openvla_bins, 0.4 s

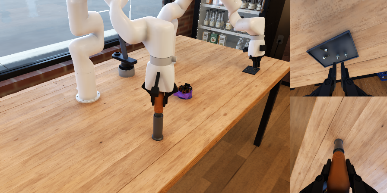R 53 10 885, 0 86 51, -97 -12 20, 34. L 707 -210 1505, 11 95 29, 91 -21 35, 10. Camera 645, 0 -86 -51

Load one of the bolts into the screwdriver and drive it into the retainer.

128 128 128 128 128 128 1 127 142 133 128 128 128 30
